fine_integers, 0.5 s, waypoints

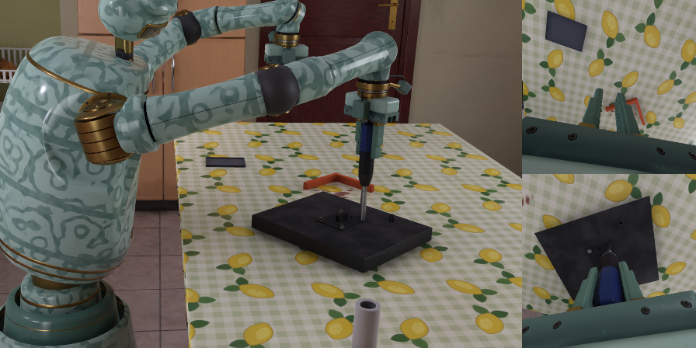R 669 -102 196, 1 -1 -100, 57 -82 1, 31. L 570 380 231, 0 0 -100, 100 4 0, 20. Base. Camera 211 -1537 617, 15 94 -31, 99 -14 4
66944,-10167,19625,29909,9308,116,3067,57000,37954,23139,-21777,-22642,6,1984,0,0,0

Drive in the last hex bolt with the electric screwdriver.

66916,-10137,19523,29987,9330,25,2134,57024,37960,23121,-21804,-22641,-19,1984,-1,1,0
